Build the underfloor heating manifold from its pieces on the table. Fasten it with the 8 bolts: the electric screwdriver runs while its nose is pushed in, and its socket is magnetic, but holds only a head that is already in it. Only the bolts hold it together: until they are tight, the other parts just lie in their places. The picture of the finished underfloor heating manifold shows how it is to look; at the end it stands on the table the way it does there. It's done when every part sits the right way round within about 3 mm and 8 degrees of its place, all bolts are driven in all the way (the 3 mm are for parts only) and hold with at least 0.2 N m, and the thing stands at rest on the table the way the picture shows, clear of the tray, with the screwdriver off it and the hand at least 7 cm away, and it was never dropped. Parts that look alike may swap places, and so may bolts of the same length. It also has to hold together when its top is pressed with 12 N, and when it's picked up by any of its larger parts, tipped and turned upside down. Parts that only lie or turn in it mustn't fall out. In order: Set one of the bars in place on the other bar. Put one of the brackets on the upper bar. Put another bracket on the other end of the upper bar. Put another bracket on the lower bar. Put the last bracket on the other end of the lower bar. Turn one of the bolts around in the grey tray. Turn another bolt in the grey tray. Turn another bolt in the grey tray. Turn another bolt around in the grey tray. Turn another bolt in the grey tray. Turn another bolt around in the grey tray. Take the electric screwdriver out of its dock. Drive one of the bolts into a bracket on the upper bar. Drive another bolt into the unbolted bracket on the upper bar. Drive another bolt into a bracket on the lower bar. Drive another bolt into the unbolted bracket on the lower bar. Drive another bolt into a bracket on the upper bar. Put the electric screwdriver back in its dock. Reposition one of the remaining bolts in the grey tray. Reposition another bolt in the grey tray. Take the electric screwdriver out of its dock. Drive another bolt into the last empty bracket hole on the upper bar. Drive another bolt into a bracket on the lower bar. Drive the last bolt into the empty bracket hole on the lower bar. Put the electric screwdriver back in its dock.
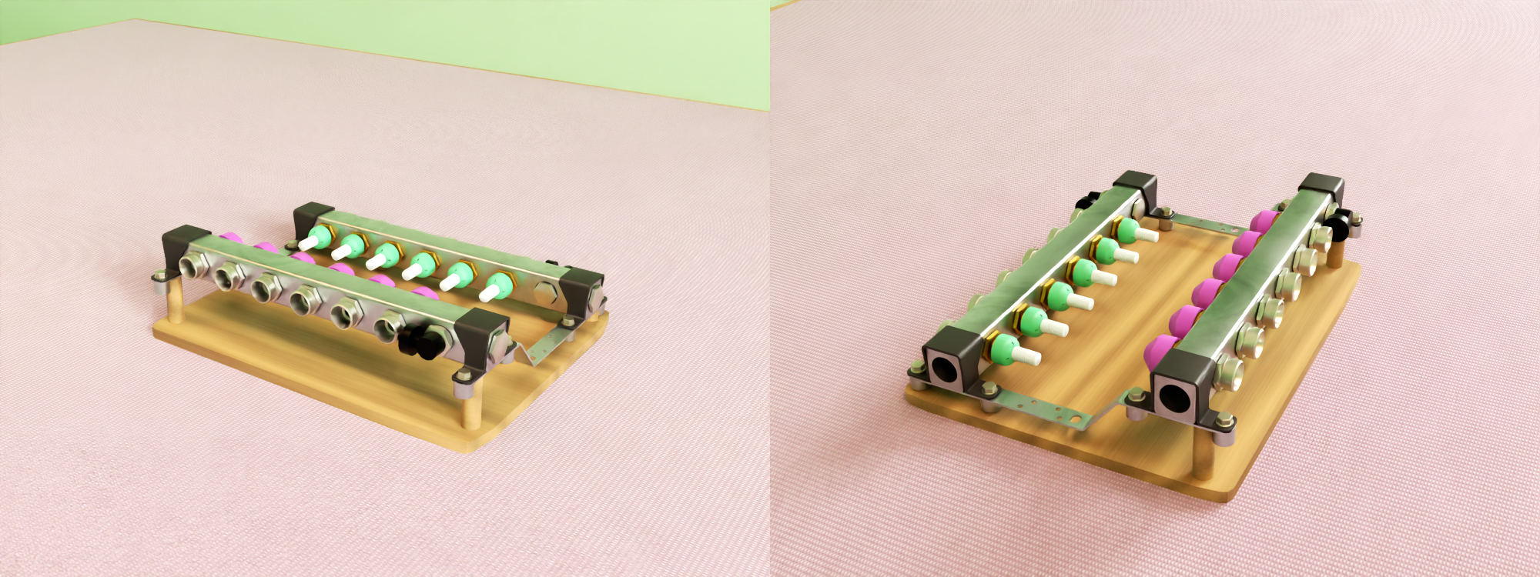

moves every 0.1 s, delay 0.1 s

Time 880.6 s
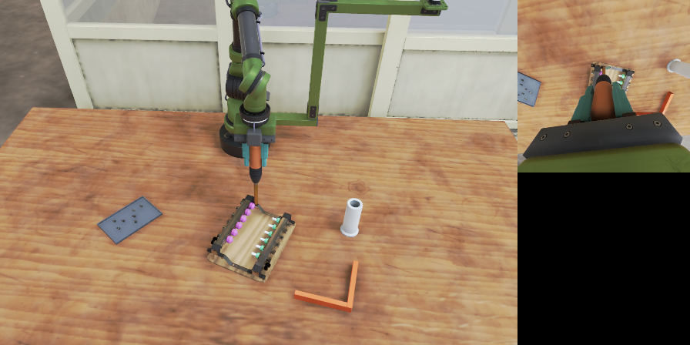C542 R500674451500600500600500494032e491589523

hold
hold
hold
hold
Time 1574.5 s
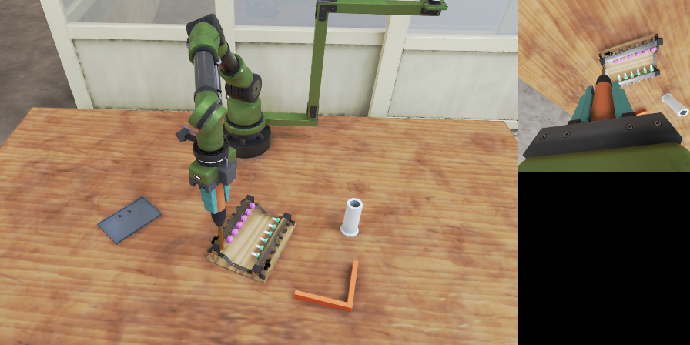C542 R479666408500600500555500584032e472605485

hold
hold
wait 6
R500500500
R500502500
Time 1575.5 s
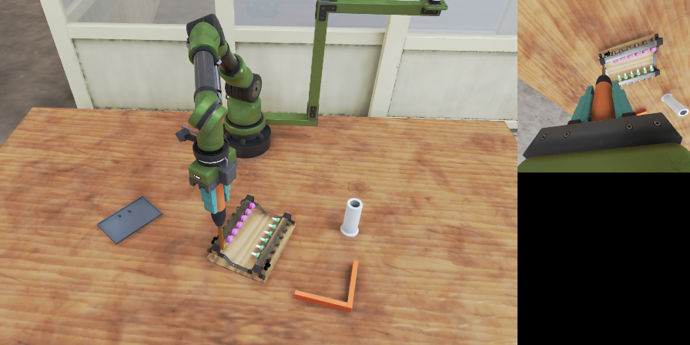C542 R479666408500600500555500584032e472605485

R500505500
R500506499
R499507499
R499507500e495503499
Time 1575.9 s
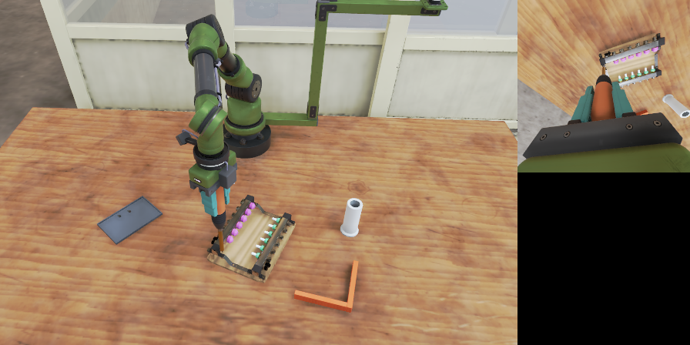C542 R479669408500600500555500584032e471606485

R499505500
R501503500
R501502501
hold
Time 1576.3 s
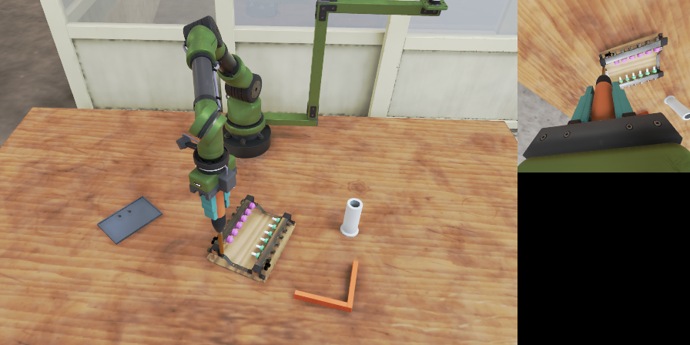C542 R479671408500600500555500584032e470606485

hold
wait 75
R500501500
R500503500
hold
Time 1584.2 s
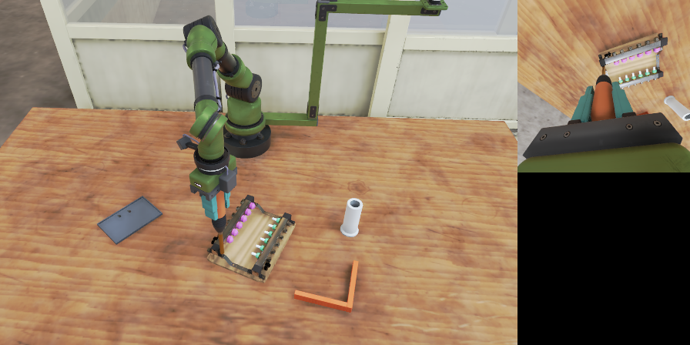C542 R479672408500600500555500584032e470606485

hold
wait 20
R500500500
R500501500
R500502500
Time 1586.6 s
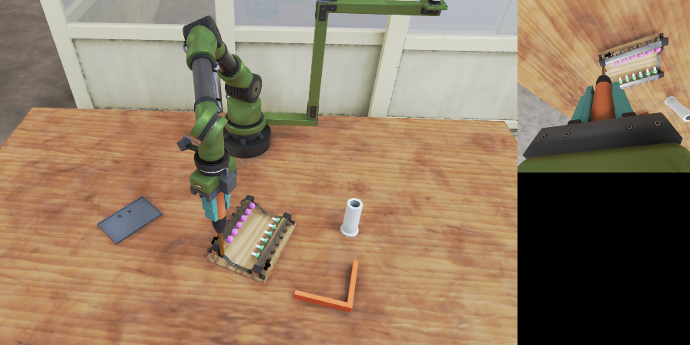C542 R479672408500600500555500584032e470606485

hold
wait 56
R500501499
R500503499
R500504500
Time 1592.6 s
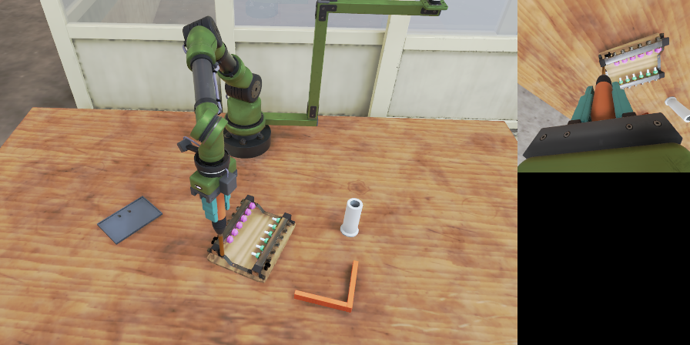C542 R479673408500600501555499584032e470607484

R500504500
hold
R499503500
hold
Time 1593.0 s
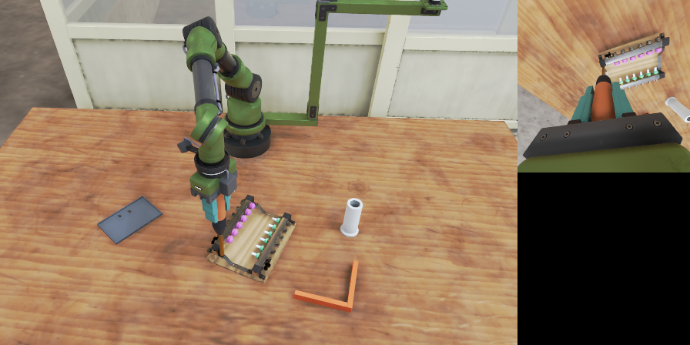C542 R479673408500600500555500584032e470607484

hold
hold
hold
hold
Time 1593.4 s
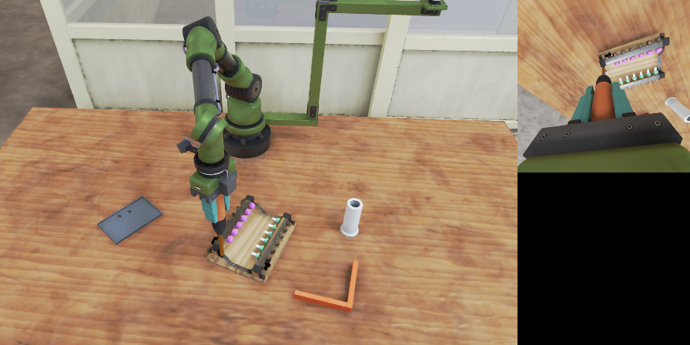C542 R479673408500600500555499584032e470607485

hold
hold
hold
hold
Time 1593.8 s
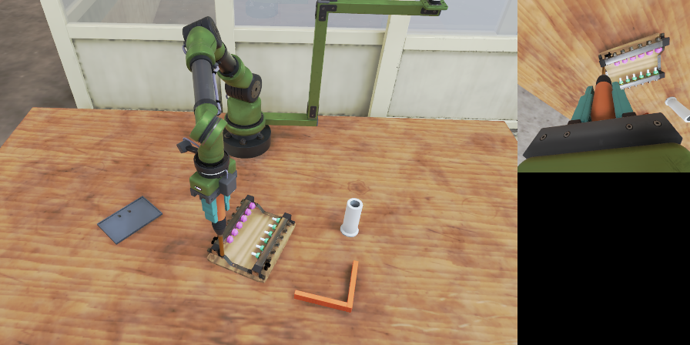C542 R479673408500600500555499584032e470607485

hold
hold
hold
hold
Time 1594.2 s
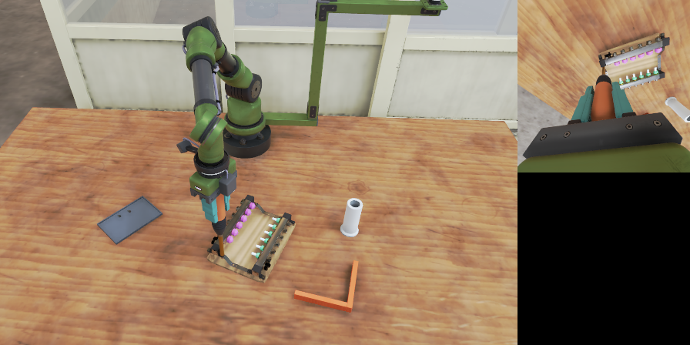C542 R479673408500600500555499584032e470607485

hold
hold
hold
hold
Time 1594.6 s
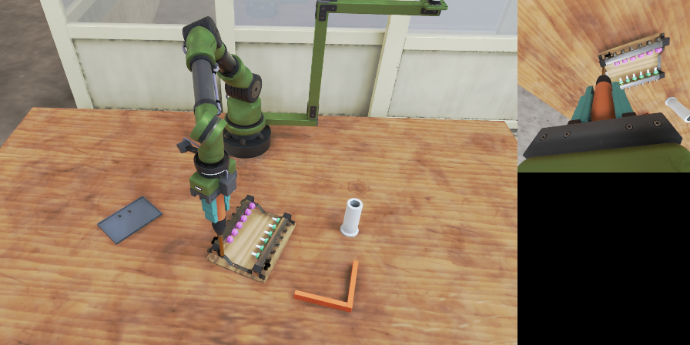C542 R479673408500600500555500584032e470607485

hold
hold
R500503500
R500504500
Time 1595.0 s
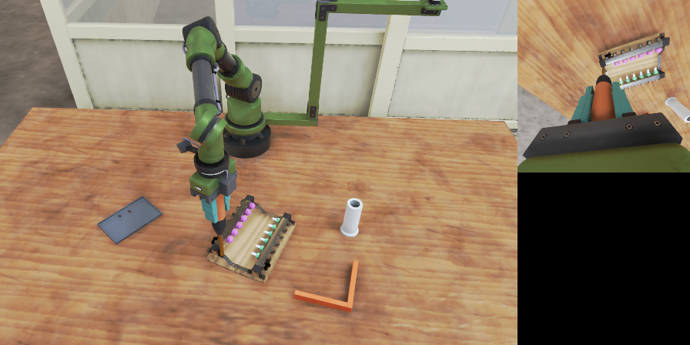C542 R479673408500600500555500584032e470607485

hold
R499504501
R499505501
R500505501
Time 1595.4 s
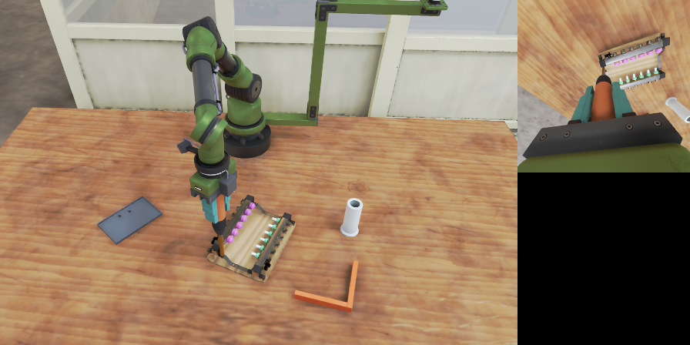C542 R479674408501600500555500584032e469606485

hold
R500505500
hold
hold
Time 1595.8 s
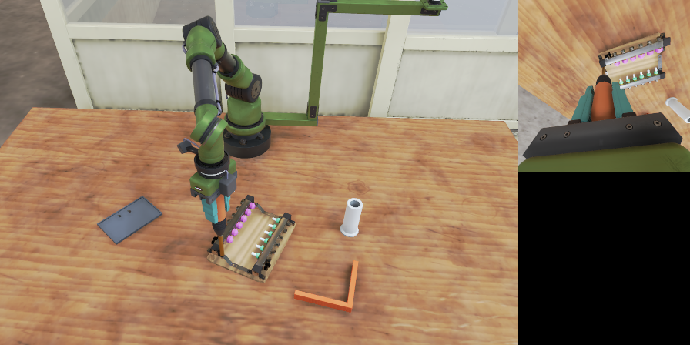C542 R479674408500600500555500584032e470607485

hold
hold
hold
hold
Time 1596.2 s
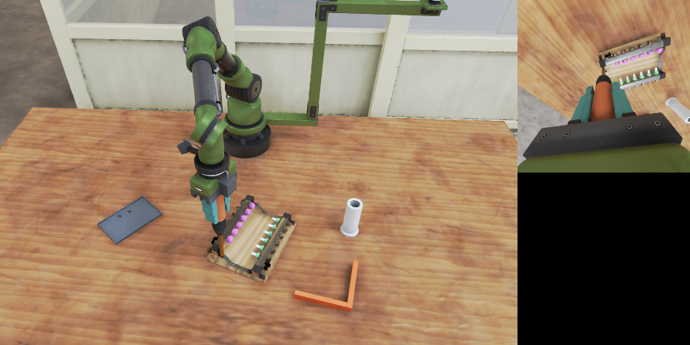C542 R479674408500600500555500584032e470607485

hold
hold
hold
hold
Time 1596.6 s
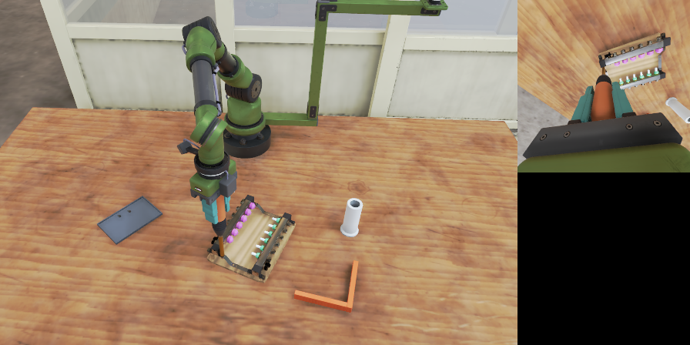C542 R479674408500600500555500584032e469607485

hold
hold
hold
hold
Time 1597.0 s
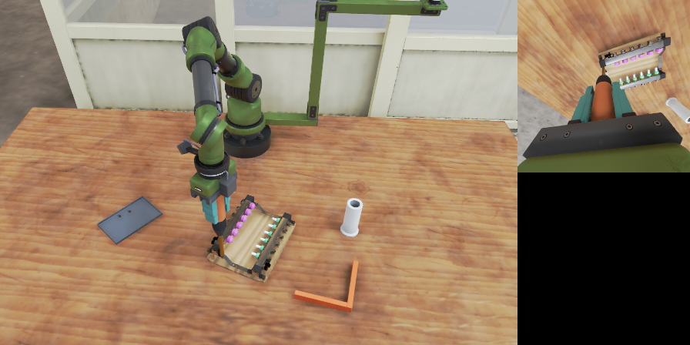C542 R479674408500600500555500584032e469607485

hold
R500503500
hold
hold
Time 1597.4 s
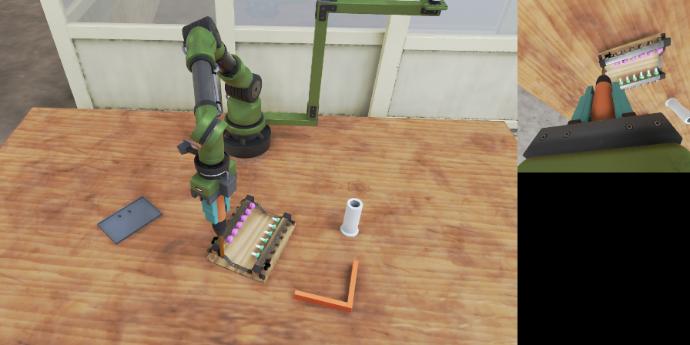C542 R479674408500600500554500584032e470607484

hold
hold
hold
hold
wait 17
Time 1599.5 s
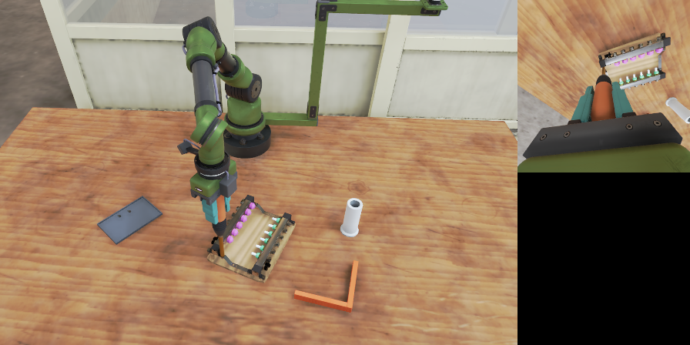C542 R479674408500600500555500584032e470607484

hold
hold
hold
hold
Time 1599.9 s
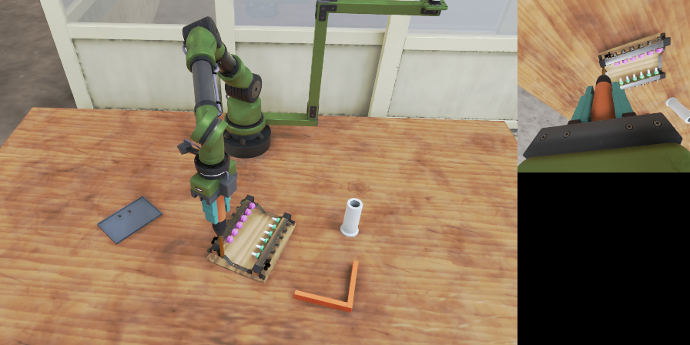C542 R479674408500600500555500584032e470607484

hold
hold
R500497500500498500500
R500491500500497500500
R500492500500497500500
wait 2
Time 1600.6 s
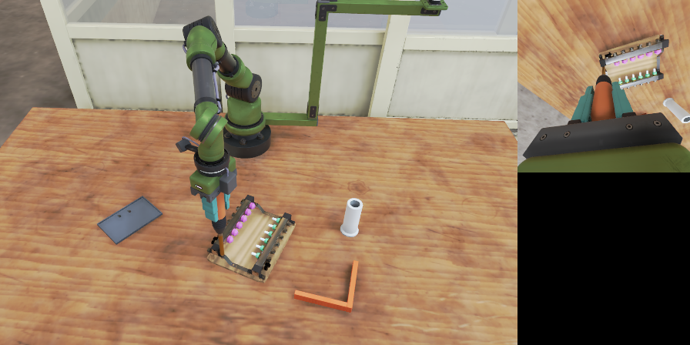C542 R479672408500600500552500586032e470606485

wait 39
R500497500
R500492500
R500487500
R500483500
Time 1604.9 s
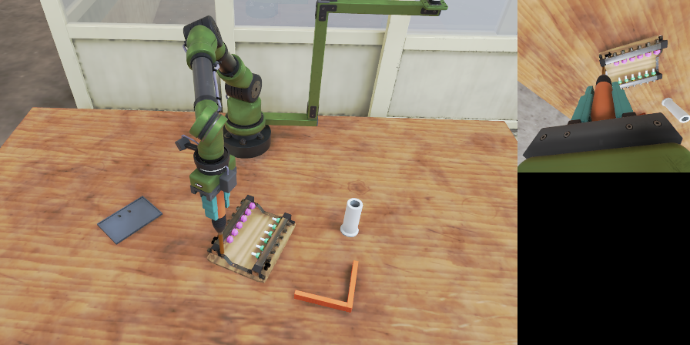C542 R479670408500600500551500586032e470606485

R500484500
R500489500
R500494500
hold
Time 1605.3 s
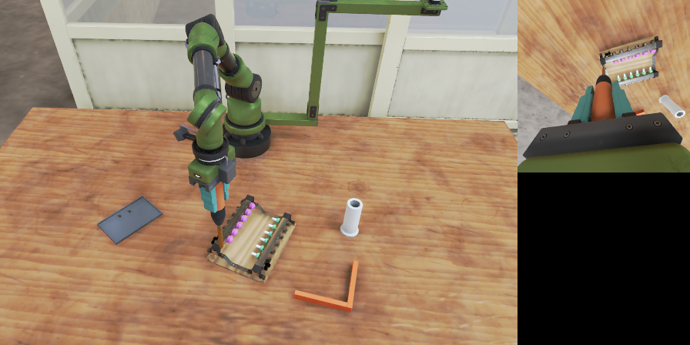C542 R479664408500600500551500586032e471605485

hold
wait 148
R500497500
R498493501500501502500
R492494503502504507500
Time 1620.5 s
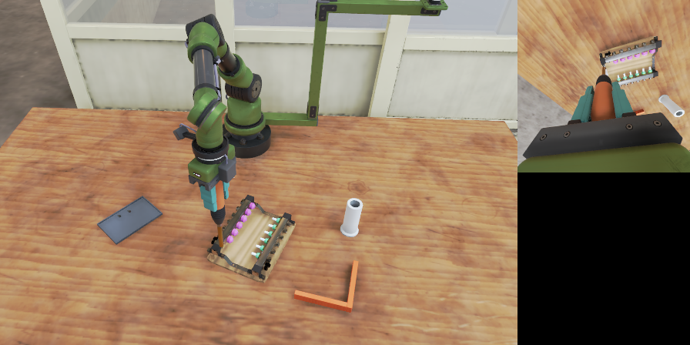C542 R479664408500600500552500586032e472605485

R482502508505507515500
R473513512507510523500
R466522514509512528500
R463528514510512529500
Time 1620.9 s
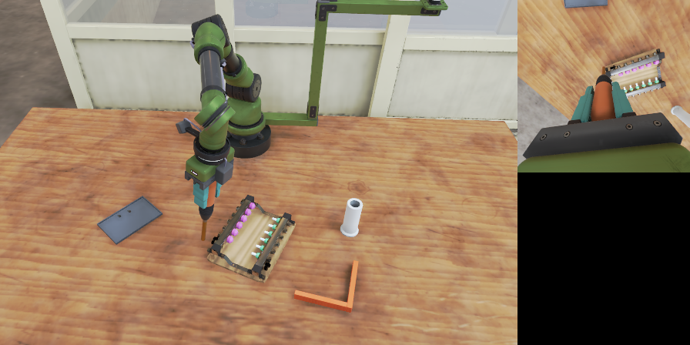C542 R470666412475596509560508579032e477606483

R462531514510512529500
R464532514510512529500
R467533515510511528500
R470533515510510527500e507530472
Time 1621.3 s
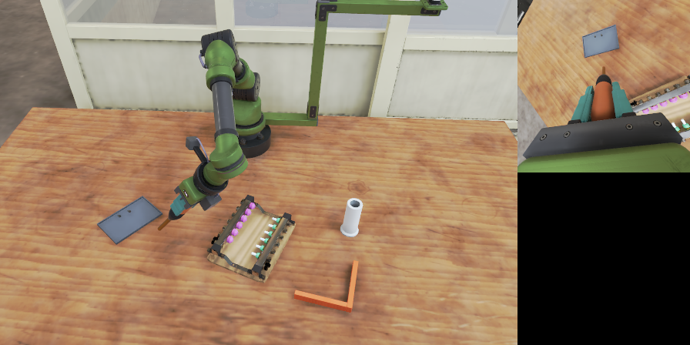C542 R453682419438571533567526569032e482614473

R473533513510509524500
R477532511508508520500
R484527509506505515500
R491522506504503510500
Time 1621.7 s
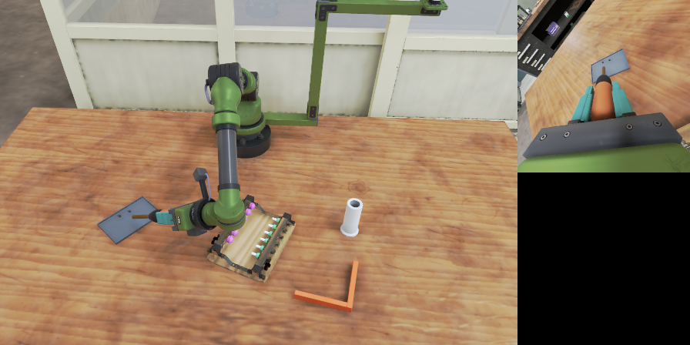C542 R443695424425545548565538566032e484628462

R495515502502502505500
R498509500501501502500
hold
R500501500
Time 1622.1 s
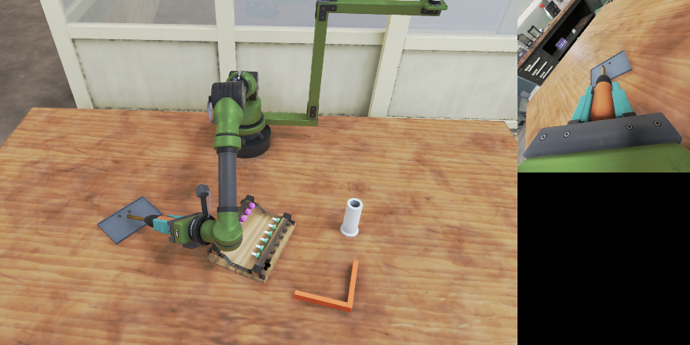C542 R442700425424541550564540565032e485633460

hold
hold
hold
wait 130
R498500500
